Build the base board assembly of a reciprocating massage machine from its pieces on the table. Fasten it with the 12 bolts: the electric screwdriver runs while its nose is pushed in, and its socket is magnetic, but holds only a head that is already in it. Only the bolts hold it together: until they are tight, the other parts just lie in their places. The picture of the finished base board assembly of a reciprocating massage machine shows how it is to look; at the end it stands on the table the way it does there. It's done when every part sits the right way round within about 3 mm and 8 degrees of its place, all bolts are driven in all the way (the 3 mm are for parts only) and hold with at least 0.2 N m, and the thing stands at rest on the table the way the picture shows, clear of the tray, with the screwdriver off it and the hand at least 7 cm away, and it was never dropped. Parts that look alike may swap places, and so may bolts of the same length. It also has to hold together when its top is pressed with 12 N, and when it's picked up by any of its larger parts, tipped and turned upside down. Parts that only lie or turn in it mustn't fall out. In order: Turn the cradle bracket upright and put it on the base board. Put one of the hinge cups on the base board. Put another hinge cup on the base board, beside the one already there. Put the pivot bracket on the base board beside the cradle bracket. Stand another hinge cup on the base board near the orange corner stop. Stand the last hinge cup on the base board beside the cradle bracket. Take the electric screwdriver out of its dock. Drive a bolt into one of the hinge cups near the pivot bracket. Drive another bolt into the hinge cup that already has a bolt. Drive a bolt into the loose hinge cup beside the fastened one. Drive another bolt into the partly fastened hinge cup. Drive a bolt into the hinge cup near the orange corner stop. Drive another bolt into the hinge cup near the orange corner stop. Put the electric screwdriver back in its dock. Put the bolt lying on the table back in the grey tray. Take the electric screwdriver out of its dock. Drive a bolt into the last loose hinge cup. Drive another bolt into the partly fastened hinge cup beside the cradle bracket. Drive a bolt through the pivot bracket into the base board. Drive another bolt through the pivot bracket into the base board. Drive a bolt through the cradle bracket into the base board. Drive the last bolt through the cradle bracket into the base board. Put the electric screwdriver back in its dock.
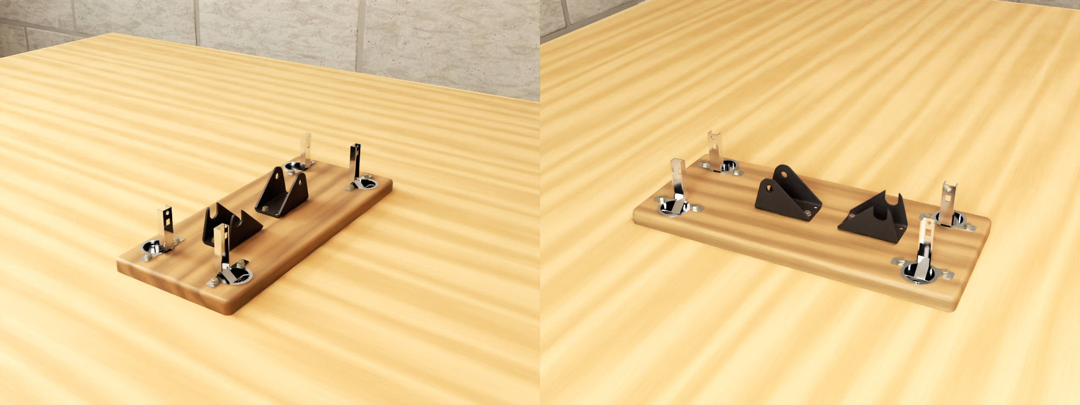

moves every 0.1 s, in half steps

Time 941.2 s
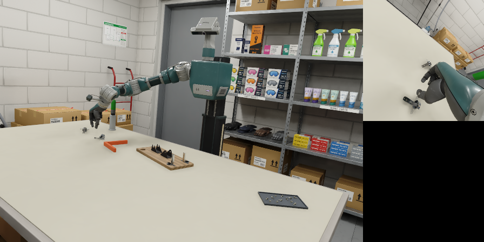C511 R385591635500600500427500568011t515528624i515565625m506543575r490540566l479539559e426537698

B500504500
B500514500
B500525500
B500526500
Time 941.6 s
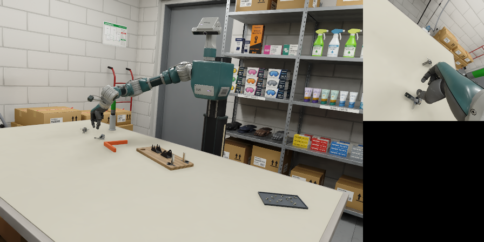C511 R389591632500600500427500568011t515528624i515565625m506543575r490540566l479539559e431537694

B501515500
hold
hold
hold
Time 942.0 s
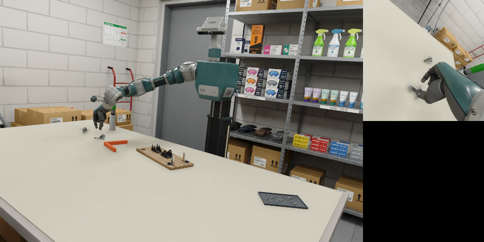C511 R392591630500600500427500568011t515528624i515565625m506543575r490540566l479539559e434537692

hold
hold
hold
hold
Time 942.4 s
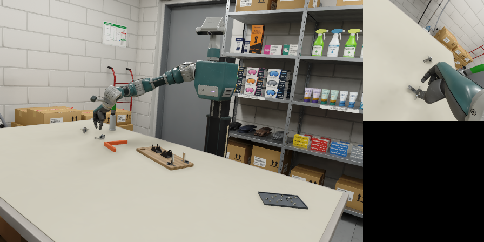C511 R392591629500600500427500568011t515528624i515565625m506543575r490540566l479539559e433537692

hold
hold
hold
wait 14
R502500499504500498500
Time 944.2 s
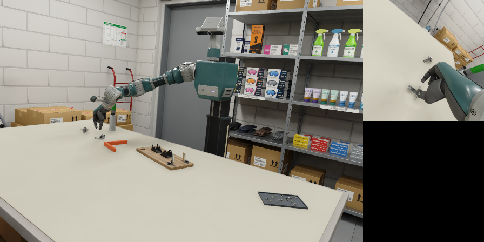C511 R392591630500600500427500568011t515528624i515565625m506543575r490540566l479539559e433537692

R498506496508500492500
R493514490515500485500
R489520485524500479500
R488526481530500472500
